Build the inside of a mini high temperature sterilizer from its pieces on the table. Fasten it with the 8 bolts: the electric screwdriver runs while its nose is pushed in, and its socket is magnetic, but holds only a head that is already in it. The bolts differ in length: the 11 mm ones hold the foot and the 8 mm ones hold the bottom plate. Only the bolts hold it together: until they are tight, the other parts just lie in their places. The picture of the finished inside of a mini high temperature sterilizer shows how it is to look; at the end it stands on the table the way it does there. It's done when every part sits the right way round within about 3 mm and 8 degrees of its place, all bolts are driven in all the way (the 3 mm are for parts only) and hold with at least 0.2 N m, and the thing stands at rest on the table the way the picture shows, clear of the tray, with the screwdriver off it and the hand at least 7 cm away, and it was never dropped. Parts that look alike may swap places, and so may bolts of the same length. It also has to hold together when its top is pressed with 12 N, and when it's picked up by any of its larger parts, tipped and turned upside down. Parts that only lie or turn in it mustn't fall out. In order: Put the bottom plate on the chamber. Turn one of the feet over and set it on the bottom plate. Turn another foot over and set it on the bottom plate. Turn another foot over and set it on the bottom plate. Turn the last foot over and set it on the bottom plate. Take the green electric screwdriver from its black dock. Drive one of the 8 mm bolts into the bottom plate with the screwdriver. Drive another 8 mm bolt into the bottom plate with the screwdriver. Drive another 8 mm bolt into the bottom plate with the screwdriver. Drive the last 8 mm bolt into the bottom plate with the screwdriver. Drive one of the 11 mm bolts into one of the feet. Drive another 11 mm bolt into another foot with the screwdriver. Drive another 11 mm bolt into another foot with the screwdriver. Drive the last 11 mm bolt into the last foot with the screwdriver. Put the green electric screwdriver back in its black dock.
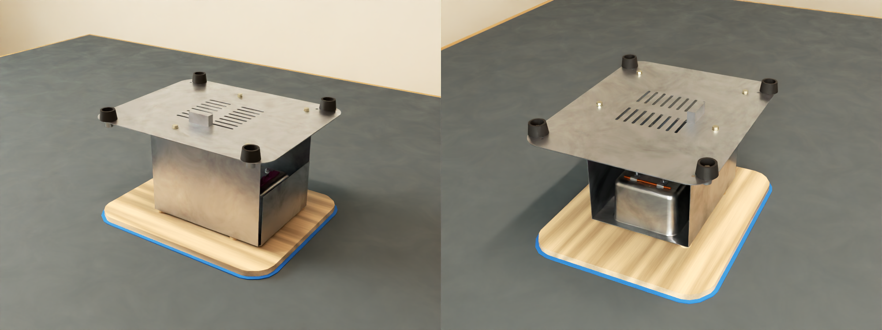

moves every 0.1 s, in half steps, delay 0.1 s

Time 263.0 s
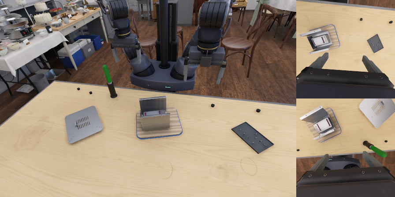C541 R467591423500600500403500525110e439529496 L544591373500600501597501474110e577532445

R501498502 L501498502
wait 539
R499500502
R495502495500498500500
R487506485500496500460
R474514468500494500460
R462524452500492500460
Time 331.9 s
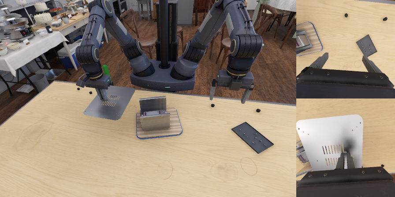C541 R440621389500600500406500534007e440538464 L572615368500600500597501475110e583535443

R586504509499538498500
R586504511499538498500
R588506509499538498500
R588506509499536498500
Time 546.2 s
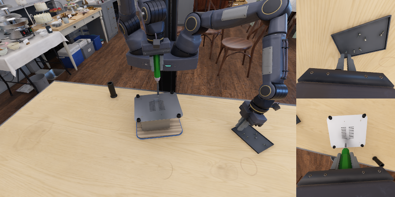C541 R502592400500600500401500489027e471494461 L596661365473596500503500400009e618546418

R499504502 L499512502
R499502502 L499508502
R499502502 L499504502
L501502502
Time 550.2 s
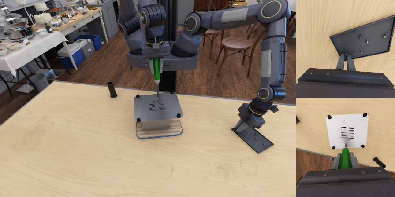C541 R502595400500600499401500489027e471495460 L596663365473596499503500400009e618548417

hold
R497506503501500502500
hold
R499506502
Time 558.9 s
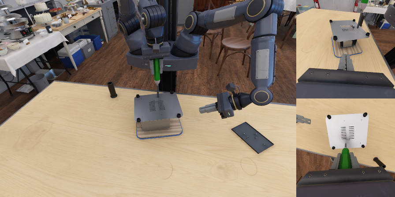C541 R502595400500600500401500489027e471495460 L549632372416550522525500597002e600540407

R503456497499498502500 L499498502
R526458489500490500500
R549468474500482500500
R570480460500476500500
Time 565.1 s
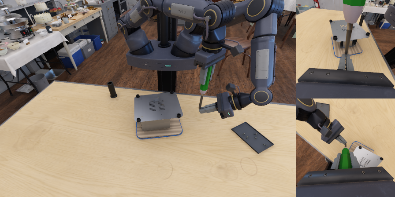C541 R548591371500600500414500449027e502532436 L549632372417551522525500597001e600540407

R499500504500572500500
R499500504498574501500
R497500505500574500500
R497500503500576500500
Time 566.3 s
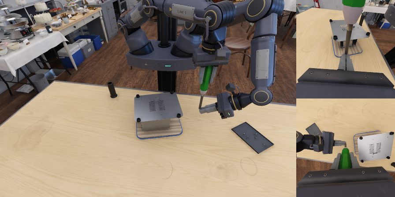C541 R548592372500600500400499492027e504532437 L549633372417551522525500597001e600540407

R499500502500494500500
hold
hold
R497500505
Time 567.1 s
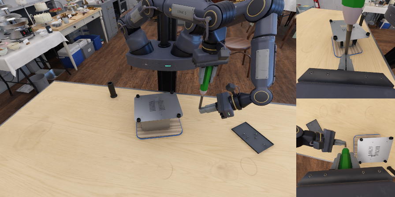C541 R548592372500600500401500489027e503532437 L549632372417551522525500597001e600540407

hold
hold
hold
hold
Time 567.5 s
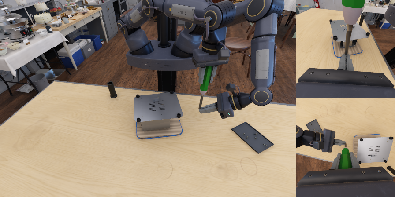C541 R548592372500600500401499489027e504532437 L549632372417551522525500597001e600540407

hold
hold
hold
R499498502500508500500
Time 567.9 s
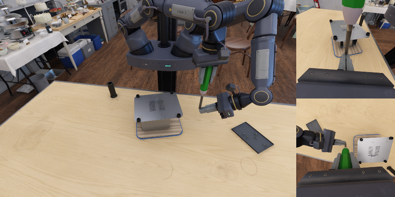C541 R548592372500600500401499489027e504532437 L549632372417551522525500597001e600540407

R500498500500522500500
R501498502500532500500
R499498504498536499500
R498498507498538499500
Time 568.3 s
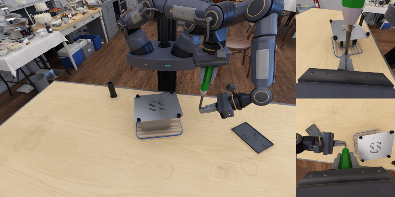C541 R548592371499600500400499509027e504533437 L549632372417551522525500597001e600540407

R496498507499538498500
R493498506499538498500
R494498502500538500500
R496498501500516500500
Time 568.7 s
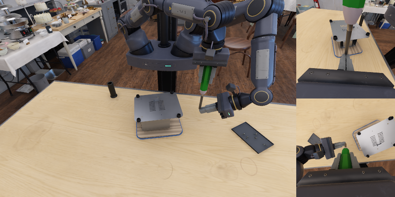C541 R548592372500600499406500535027e504531438 L549632372416550522525500597001e600540407

R499500502500474500500
R499500504500440500500
R499500504500426500500
R499500504500426500500
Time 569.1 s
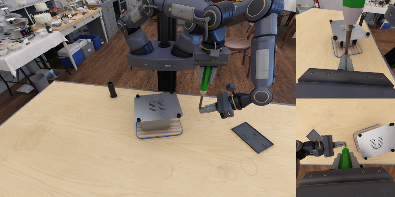C541 R548592372500600500400500498027e504532437 L549632372417551522525500597001e600540407

R499500504500424500500
R499500504500424500500
R499500504500424500500
R499498502499450498500
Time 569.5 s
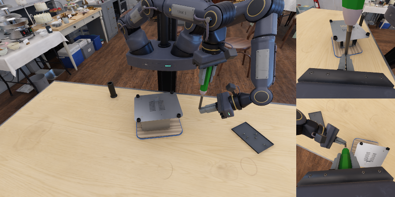C541 R548592372499600500412499452027e503532436 L549632372417551522525500597002e600540407

R499498502499508498500
R499498502500556500500
R499498502500574500500
R497500503500562500500
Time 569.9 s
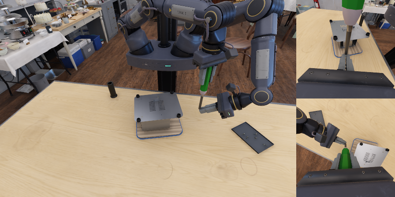C541 R548592371499600500403499475027e503533436 L549632372417550522525500597002e600540407

R497500505498534499500
hold
R499498504500500500500
R499498502
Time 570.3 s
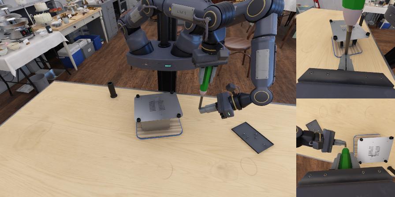C541 R548592372499600500401499489027e503532437 L549632372417550522525500597001e600540407

hold
hold
hold
hold
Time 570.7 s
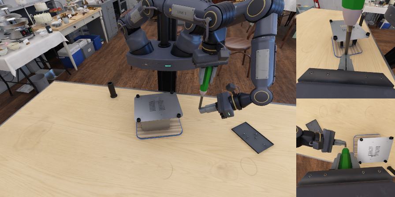C541 R548592372499600500401499489027e503532437 L549632372417551522525500597001e600540407

hold
hold
hold
hold
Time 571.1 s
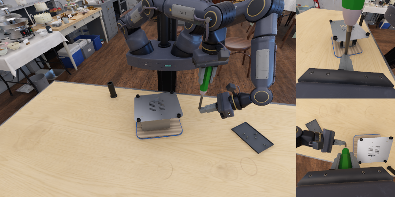C541 R548592372499600500401499489027e504532437 L549632372417551522525500597000e600540407

hold
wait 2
L497498503500500500514
L499498502500500500506
hold
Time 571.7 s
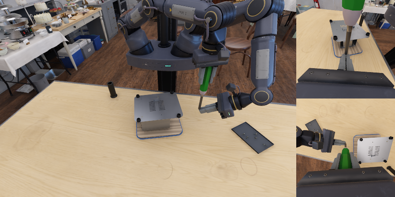C541 R548592372499600500401499489027e504532437 L549632372417551522525500597001e600540407

R499494502 L499498502
R499488502
R497478505
R498472507
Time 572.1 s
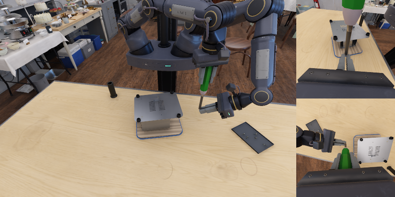C541 R548591371500600500401500489027e504532437 L549632372416550522525500597004e600540407

R497470505
R497474503
R497484503
hold
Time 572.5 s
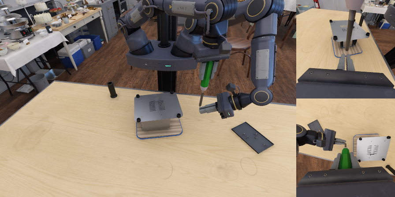C541 R548586372500600500401500489027e504532437 L549632372416550522525500597004e600540407

hold
hold
hold
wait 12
R493496504 L501496502500500500504
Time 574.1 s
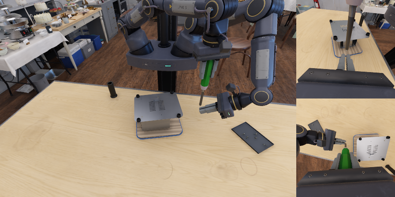C541 R548586372500600500401500489027e504532437 L549632372416550522525500597004e600540407

R482498503 L508490500
R463498500 L520488497499498496500
R439498498 L535490492499498490500
R418500498 L552496486499496482500
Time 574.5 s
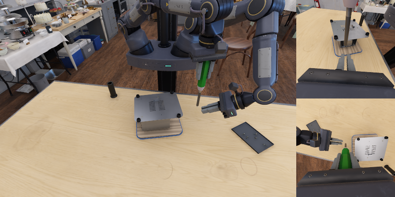C541 R539587371500600500401500489027e499526438 L554631370419554521524499597007e600538408

R401504496 L569506479499496473500
R395504496 L585518477498494463500
R393502496 L591528477498492455500
R399502497 L596534478495490452500
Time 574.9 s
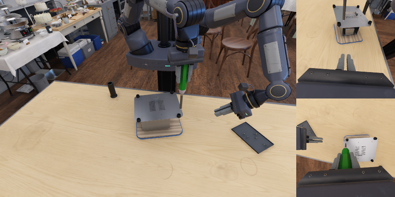C541 R518588369500600500401500489027e485516439 L572635365435574517519494598007e598535408

R408502496 L597536475495490452500
R427500497 L597536475495490452500
R449498497 L596534473492488450500
R469498500 L601534474491488451500
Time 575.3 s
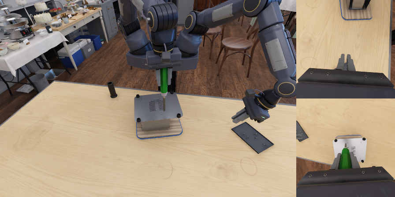C541 R505589368500600500401500489027e476512440 L592643359463593509508494599007e594533407

L597536475491488451500
R495496504 L591538477492488455500
L578536481491490459500
R499496502 L565534486493492467500
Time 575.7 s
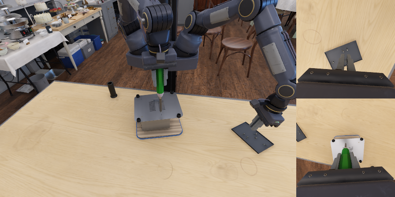C541 R504589368499600500401499489027e476512440 L609650355489599502500498600007e590536404

L542532493496494478500
L524526496497496488500
L508518500
L501510502
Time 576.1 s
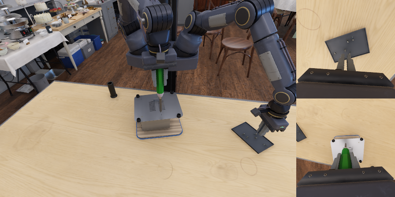C541 R504589368500600500401500489027e476512440 L615656353499600500497500600007e588540401

hold
hold
hold
hold
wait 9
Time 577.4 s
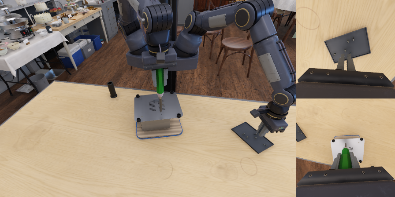C541 R504589368500600500401500489027e476512440 L615657353499600500497500600007e588541401

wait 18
R499498502 L501500502
R499502504 L501506502
R500510506 L498514501
R500516506 L496522499
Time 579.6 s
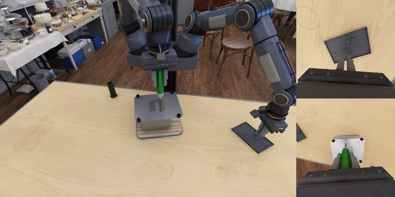C541 R504590369500600500401500489027e476512440 L615658353499600500497500600007e588542401

R499514504 L498522501
R499510504 L498520501
R499506504 L498514501
L499510502
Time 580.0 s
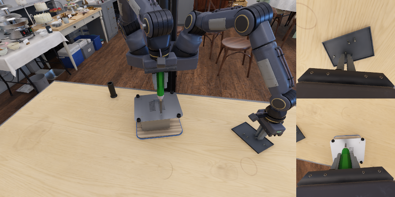C541 R504593369500600500401500489027e476513439 L615663353499600500497500600007e588546400

R499502502 L501506502
hold
R501502502 L498502501
hold
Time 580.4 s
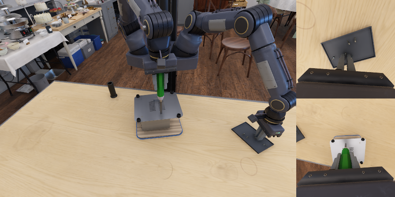C541 R504594369500600500401500489027e476513439 L615664353499600500497500600007e589547399

hold
hold
hold
hold
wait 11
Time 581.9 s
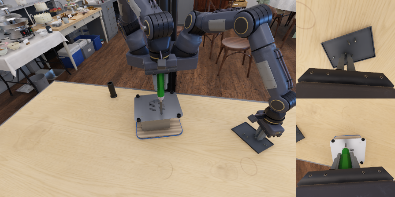C541 R505594369500600500401500489027e476513439 L615664353499600500497500600007e589547399

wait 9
R499498502
hold
R497500503
R497502503
R497502505
R499504504
R499504504
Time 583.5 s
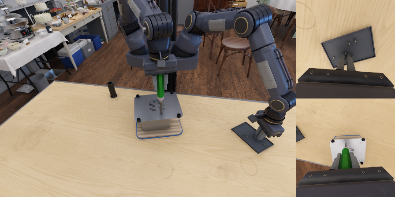C541 R504595369500600500401500489027e476513439 L615664353499600500497500600007e588547399

R499508502
R499510502
hold
R499508502
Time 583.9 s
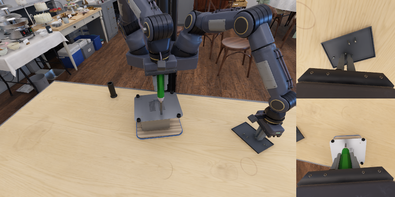C541 R505595369500600500401500489027e476514439 L615664353499600500497500600007e589547399

hold
hold
hold
R497506503
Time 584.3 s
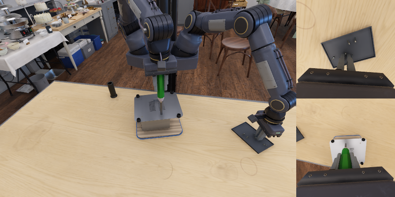C541 R505596369500600500401500489027e476514439 L615664353499600500497500600007e588547399

hold
hold
hold
hold
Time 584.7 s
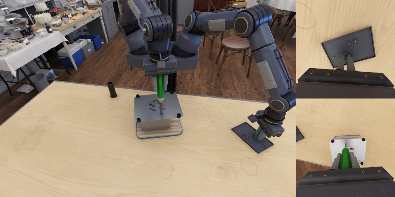C541 R504596369500600500401500489027e476514439 L615664353499600500497500600007e588547399

R499508502
hold
hold
hold
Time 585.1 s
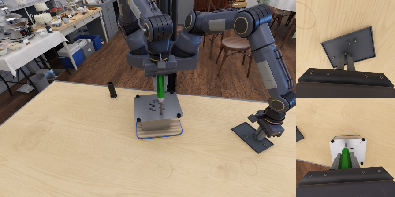C541 R505596369500600500401500489027e476514438 L615664353499600500497500600007e588547399

hold
hold
hold
R499508502
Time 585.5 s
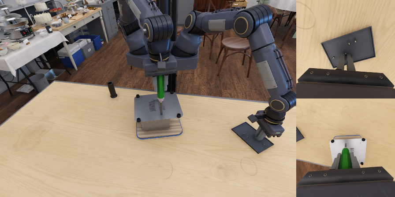C541 R505596369500600500401500489027e476514438 L615664353499600500497500600007e588547399

hold
hold
hold
hold
